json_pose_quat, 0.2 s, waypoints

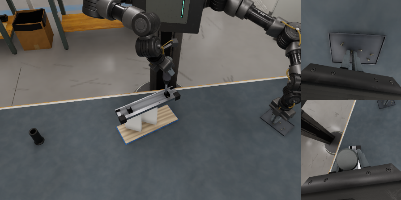R 504 30 345, -35 36 -86, 71 71 1, 37. L 477 606 15, 0 0 -100, 82 57 0, 9. Base. Camera 1267 30 1099, -62 -6 -78, -10 99 1
{"right": {"position": [0.504, 0.030, 0.345], "rotation": [0.242, -0.369, -0.892, -0.104], "gripper": 0.037}, "left": {"position": [0.477, 0.606, 0.015], "rotation": [0.001, 0.462, 0.887, 0.002], "gripper": 0.009}, "base": [0.000, 0.000, 0.000]}

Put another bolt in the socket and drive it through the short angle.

{"right": {"position": [0.501, 0.029, 0.345], "rotation": [0.242, -0.368, -0.892, -0.106], "gripper": 0.027}, "left": {"position": [0.477, 0.605, 0.013], "rotation": [0.000, 0.462, 0.887, 0.000]}}
